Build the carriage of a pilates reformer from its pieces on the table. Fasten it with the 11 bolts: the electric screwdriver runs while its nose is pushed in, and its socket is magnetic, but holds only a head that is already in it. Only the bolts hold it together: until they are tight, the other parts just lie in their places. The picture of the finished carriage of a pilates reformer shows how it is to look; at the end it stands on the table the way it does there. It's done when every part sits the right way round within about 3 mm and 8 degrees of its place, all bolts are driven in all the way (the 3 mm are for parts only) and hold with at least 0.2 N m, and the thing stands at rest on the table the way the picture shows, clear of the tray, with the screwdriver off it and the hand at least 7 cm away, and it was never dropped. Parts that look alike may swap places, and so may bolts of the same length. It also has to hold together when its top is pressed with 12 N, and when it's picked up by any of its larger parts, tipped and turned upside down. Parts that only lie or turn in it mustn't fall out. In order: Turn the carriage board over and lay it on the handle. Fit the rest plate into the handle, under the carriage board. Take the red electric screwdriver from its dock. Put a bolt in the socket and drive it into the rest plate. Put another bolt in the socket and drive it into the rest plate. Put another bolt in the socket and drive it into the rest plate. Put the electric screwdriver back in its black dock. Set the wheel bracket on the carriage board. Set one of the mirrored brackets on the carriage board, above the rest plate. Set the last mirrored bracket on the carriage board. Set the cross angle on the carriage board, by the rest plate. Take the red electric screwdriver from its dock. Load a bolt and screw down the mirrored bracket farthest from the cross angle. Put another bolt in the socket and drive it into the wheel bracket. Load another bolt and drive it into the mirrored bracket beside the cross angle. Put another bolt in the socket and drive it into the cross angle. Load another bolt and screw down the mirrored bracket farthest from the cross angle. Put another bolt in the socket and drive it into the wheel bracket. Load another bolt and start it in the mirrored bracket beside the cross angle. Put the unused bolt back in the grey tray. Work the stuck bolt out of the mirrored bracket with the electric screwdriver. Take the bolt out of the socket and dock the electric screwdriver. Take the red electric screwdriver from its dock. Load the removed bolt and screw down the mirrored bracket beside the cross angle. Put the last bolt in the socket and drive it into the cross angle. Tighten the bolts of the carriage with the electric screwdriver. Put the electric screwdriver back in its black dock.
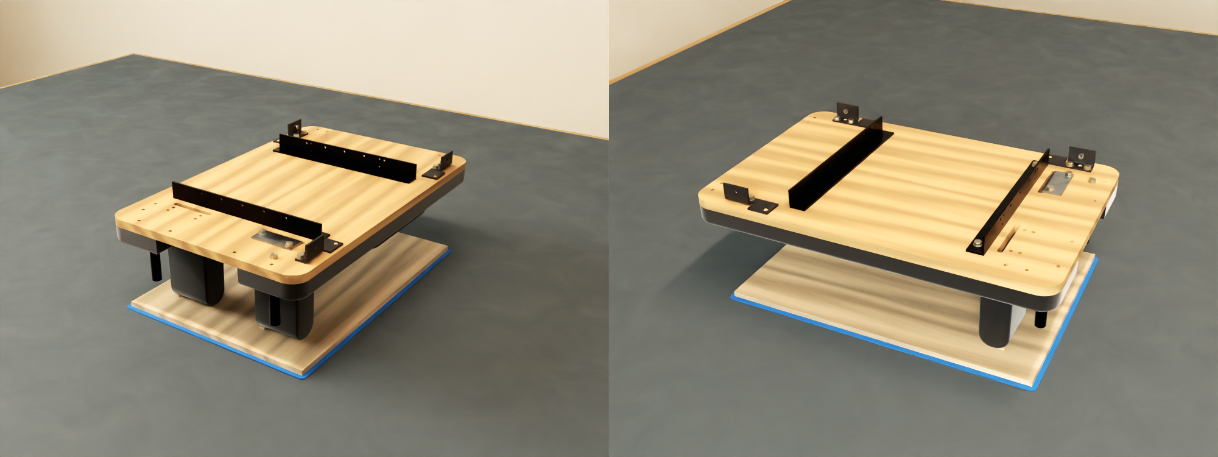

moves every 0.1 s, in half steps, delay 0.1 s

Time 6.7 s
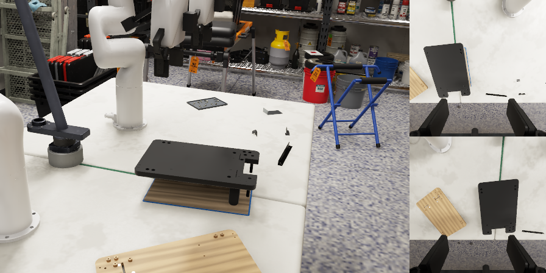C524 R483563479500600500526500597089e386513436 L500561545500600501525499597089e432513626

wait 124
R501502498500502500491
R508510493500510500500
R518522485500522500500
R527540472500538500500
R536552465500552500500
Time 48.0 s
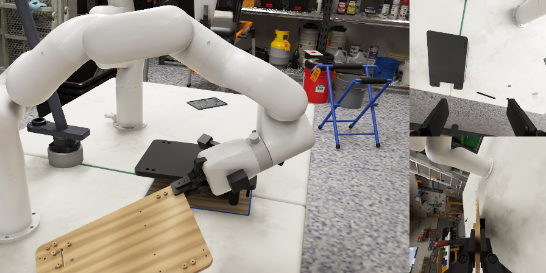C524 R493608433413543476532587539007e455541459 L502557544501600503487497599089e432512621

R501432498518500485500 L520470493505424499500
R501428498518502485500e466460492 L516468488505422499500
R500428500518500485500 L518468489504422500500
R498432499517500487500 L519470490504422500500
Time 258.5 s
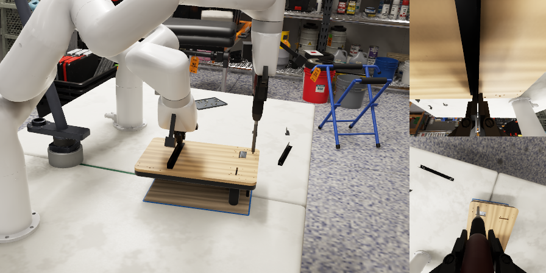C524 R538585514500600501500501400034e446532461 L488623523506588547401499515001e404542561

hold
hold
hold
hold
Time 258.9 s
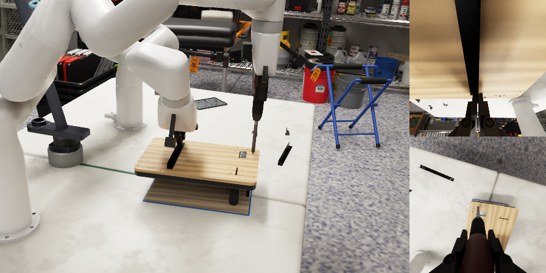C524 R538585514500600501500501400034e446532461 L488623523506588547401499515001e404542560

R501514498
R500516500
hold
R501514498
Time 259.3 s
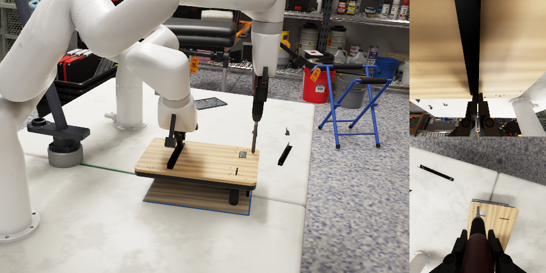C524 R538585514500600501500501400034e447532461 L488623523506588547401499515001e404543560

hold
hold
R500514500
hold
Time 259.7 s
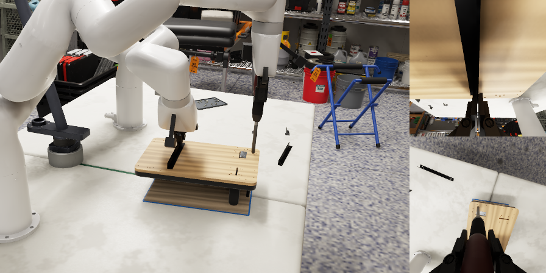C524 R539585514500600501500501400034e447533461 L488623523506588547401499515001e404543560

hold
R498514499499500502500
hold
hold
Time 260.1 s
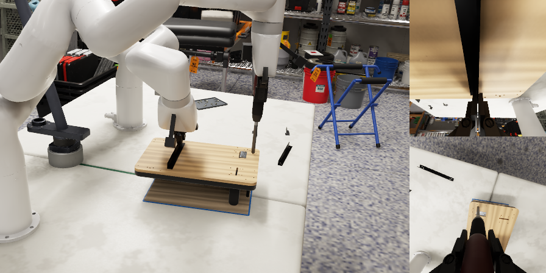C524 R538585514500600501500501400034e447533461 L488623523506588547401499515001e404543560

hold
hold
hold
R499514497
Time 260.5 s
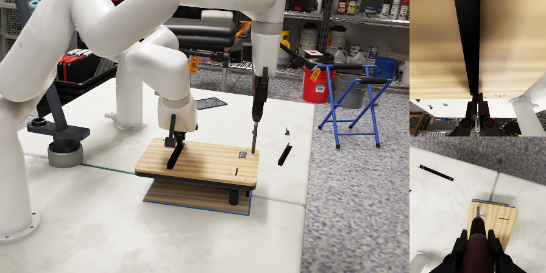C524 R538585514500600501500501400034e447533461 L488623523506588547401499514001e404543560

hold
hold
hold
R498514499
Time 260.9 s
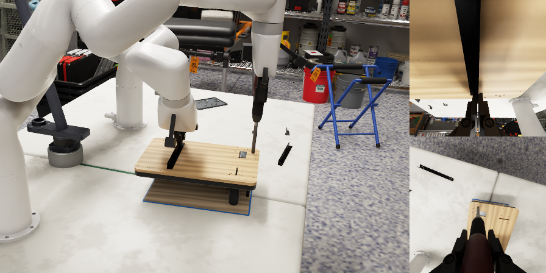C524 R539586514500600501500501400034e447533461 L488623523506588547401499514001e404543560

hold
R498514499
hold
R500514500
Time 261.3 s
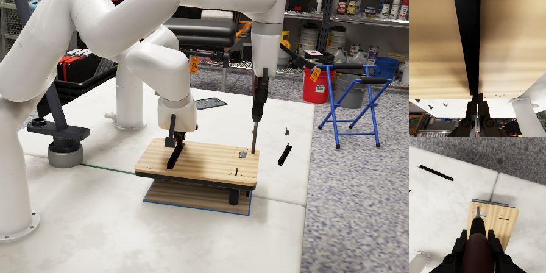C524 R538586514500600501500501400034e447533461 L488623523506588547401499515001e404543560

hold
hold
hold
R498514499
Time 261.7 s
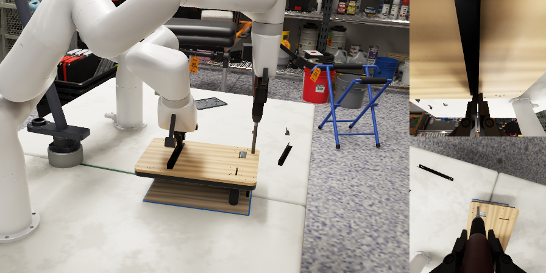C524 R539586514500600501500501400034e447533461 L488623523506588547401499514001e404542561

hold
hold
hold
hold
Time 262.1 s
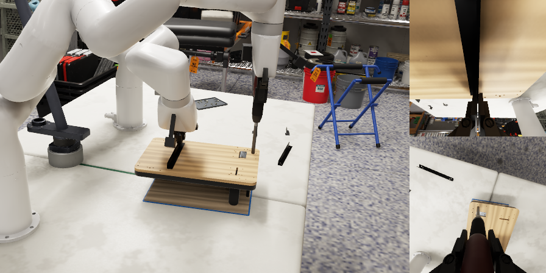C524 R538586514500600501500501400034e447533461 L488623523506588547401499515001e404542561

R498510499
R498506499
R498502499
R498500499
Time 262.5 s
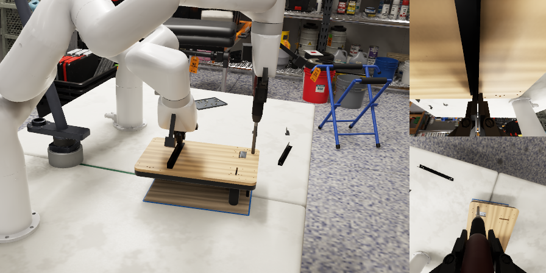C524 R538585514500600500500500400034e447533461 L488623523506588547401499515001e404542561

R498500499
R498498499 L498498499
hold
hold
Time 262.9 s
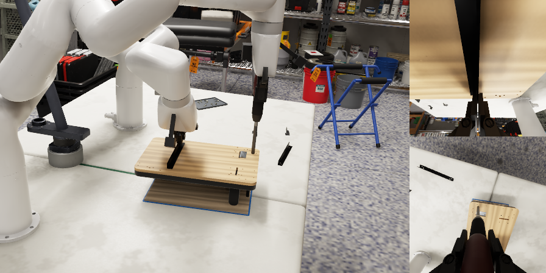C524 R538585514500600501500501400034e446532461 L488623523506588547401499515001e404542561

hold
hold
hold
hold
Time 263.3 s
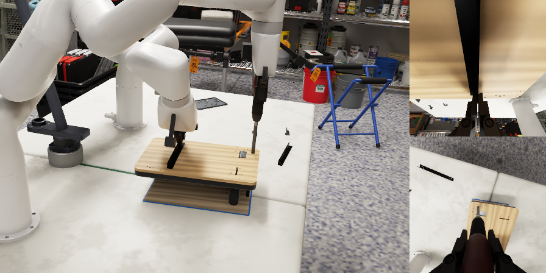C524 R538585514500600501500501400034e447532461 L488622523506588547401499515001e404542561

hold
hold
hold
hold
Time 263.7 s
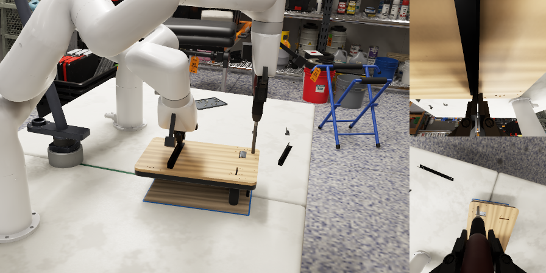C524 R538585514500600501500501400034e446532461 L488622523506588547401499515001e404542561

hold
hold
hold
hold
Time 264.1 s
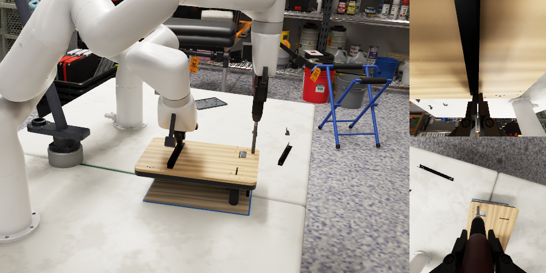C524 R538585514500600501500501400034e447532461 L488622523506588547401499515001e404542561

hold
hold
hold
hold
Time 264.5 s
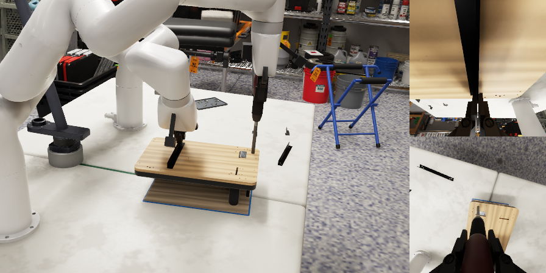C524 R538585514500600501500501400034e447532461 L488622523506588547401499515001e404542561

hold
hold
hold
hold
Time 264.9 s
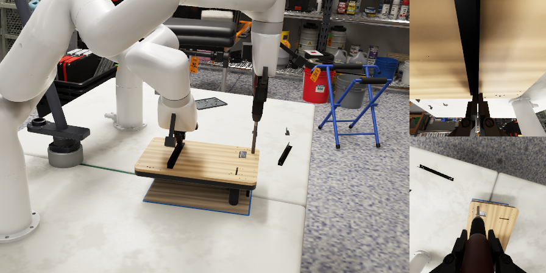C524 R538585514500600501500501400034e447532461 L488622523506588547401499515001e404542561

hold
hold
hold
hold
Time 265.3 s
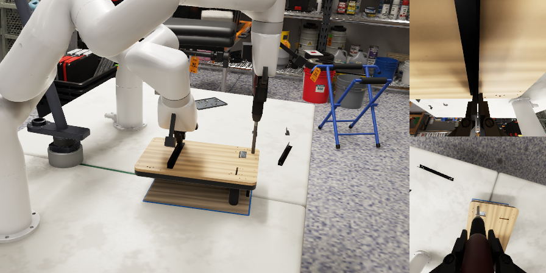C524 R538585514500600501500501400034e446532461 L488622523506588546401499515001e404542561

hold
hold
hold
hold
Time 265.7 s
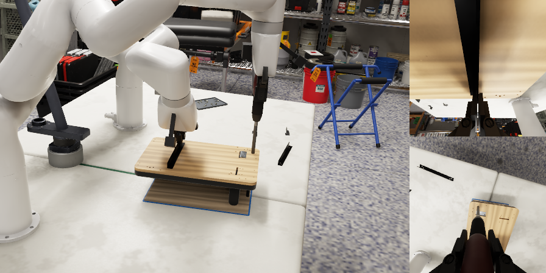C524 R538585514500600501500501400034e447533461 L488622523506588546401499515001e404542561

hold
hold
hold
hold
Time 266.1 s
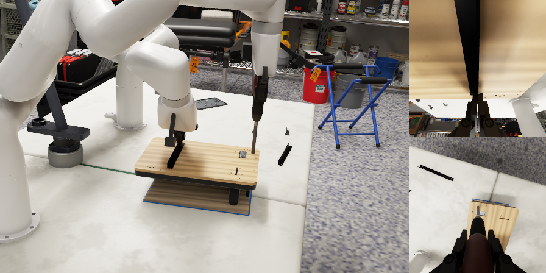C524 R538585514500600501500501400034e447533461 L488622523506588546401499515001e404542561

hold
hold
hold
hold
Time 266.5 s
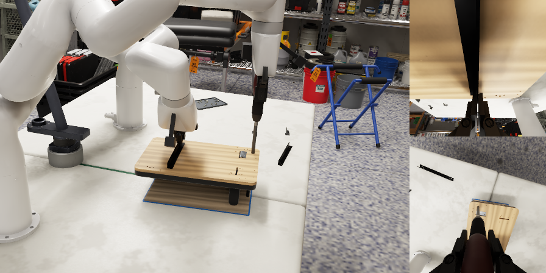C524 R538585514500600501500501400034e447533461 L488622523506588546401499515001e404542561

hold
hold
hold
hold
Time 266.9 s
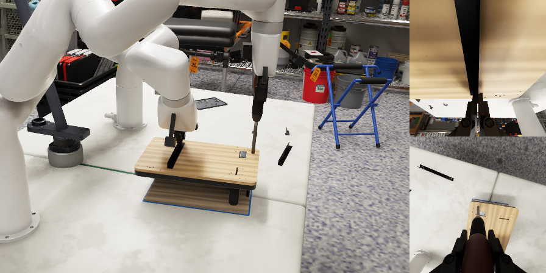C524 R538585514500600501500501400034e447532461 L488622523506588546401499514001e404542561

hold
hold
R500504500
R500508500
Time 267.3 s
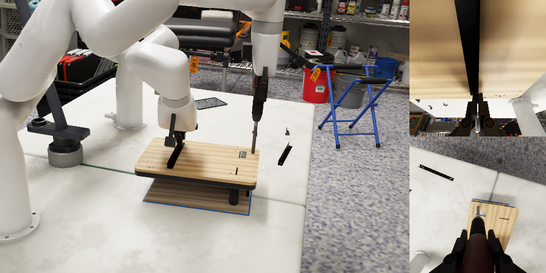C524 R538585514500600501500501400034e447533461 L488622523506588546401499514001e404542561

R500512500
R500514500 L498502499
R500514500 L498504499
hold
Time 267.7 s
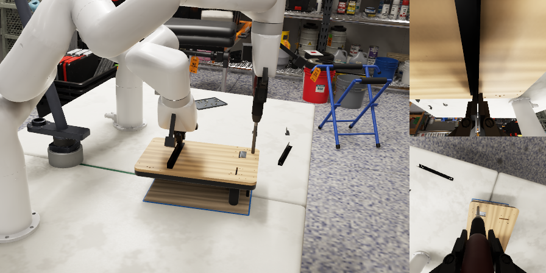C524 R538586514499600500500500400034e447533462 L488623523506588547401499514001e404542561

R498514499
R499510497
R501506498
R501502498 L501500498
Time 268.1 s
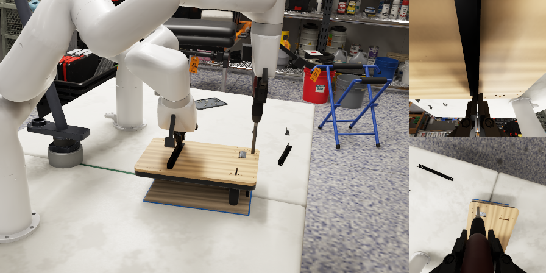C524 R538586514500600501500501400034e447533461 L487623523506588547401499514001e404542561

R500502500
R498500499
R498500499 L499498497
hold
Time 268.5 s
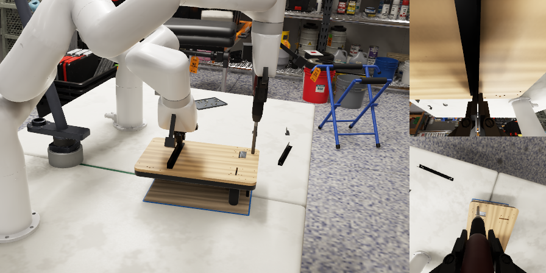C524 R538585514500600501500501400034e447533461 L488623523506588547401499514001e405542560

R500498500
hold
hold
hold
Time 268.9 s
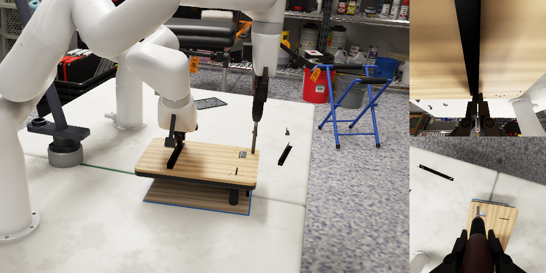C524 R538585514499600500500500400034e447533462 L487623523506588547401499514001e404542560

L500498500
hold
hold
hold
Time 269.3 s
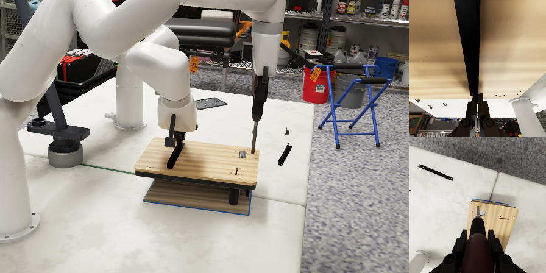C524 R538585514499600500500500400034e447533462 L488623523506588547401499514001e404542561

hold
hold
hold
hold
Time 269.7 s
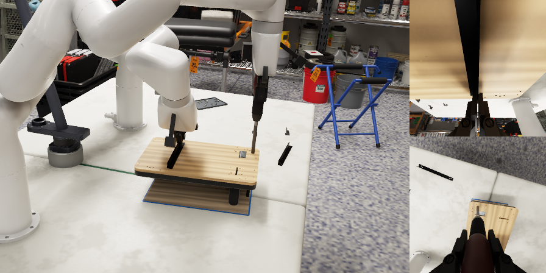C524 R538585514499600500500500400034e447533462 L488622523506588547401499514001e404542561

hold
hold
hold
hold
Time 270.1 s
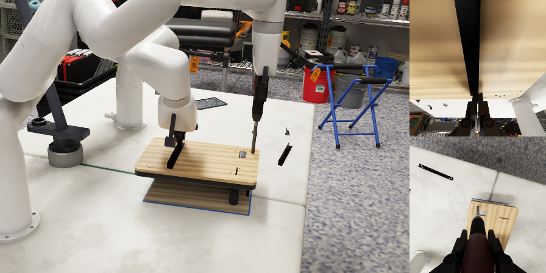C524 R538585514499600500500500400034e447533462 L488622523506588546401499514001e405542561

hold
hold
hold
hold
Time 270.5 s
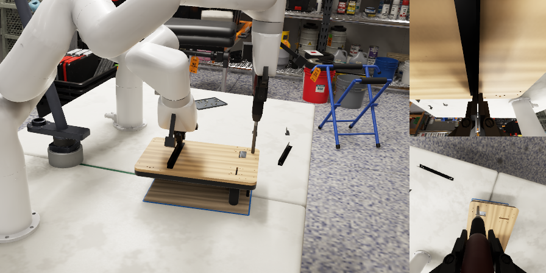C524 R538585514499600501500501400034e447533462 L488622523506588547401499514001e404542561

hold
hold
hold
hold
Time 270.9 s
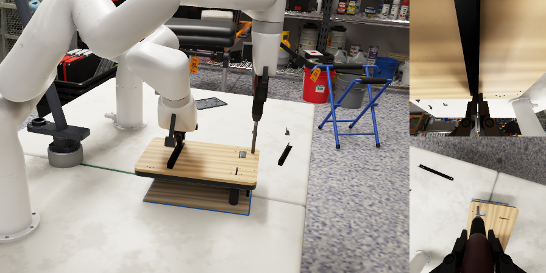C524 R538585514499600500500500400034e447533462 L488622523506588547401499514001e405542561

hold
hold
hold
hold
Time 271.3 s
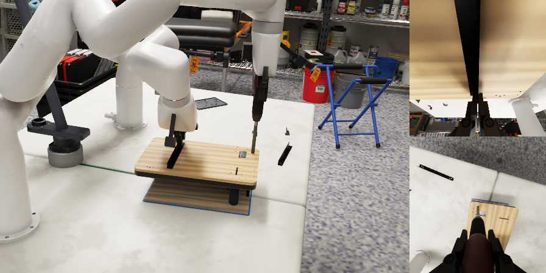C524 R538585514499600501500501400034e447533462 L488623523506588547401499514001e404542561

hold
hold
hold
hold
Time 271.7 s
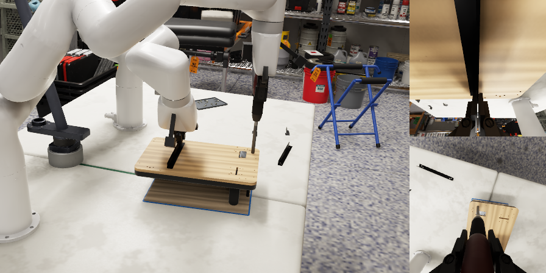C524 R538585514499600500500500400034e447533462 L488623523506588547401499514001e405542561

hold
hold
hold
hold
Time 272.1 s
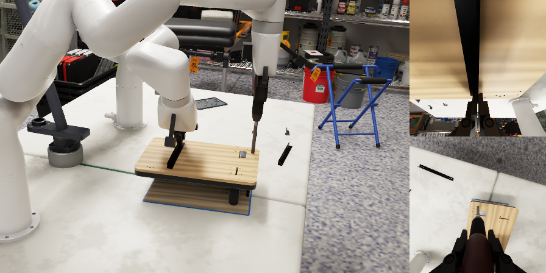C524 R538585514499600500500500400034e447533462 L488622523506588547401499515001e404542561

hold
hold
hold
hold
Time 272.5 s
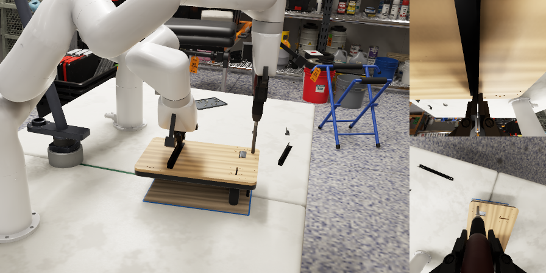C524 R538585514499600500500500400034e447533462 L488622523506588547401499514001e405542561

hold
hold
hold
hold
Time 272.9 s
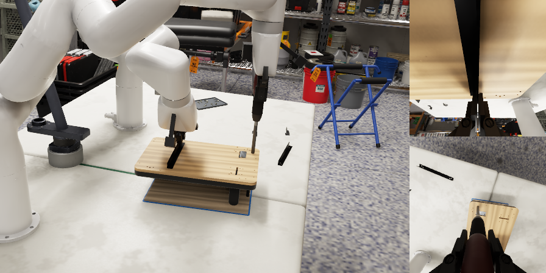C524 R538585514499600500500500400034e447533462 L488623523506588547401499514001e405542561

R500502500
R498506499
R498510499 L500500500
R498514499
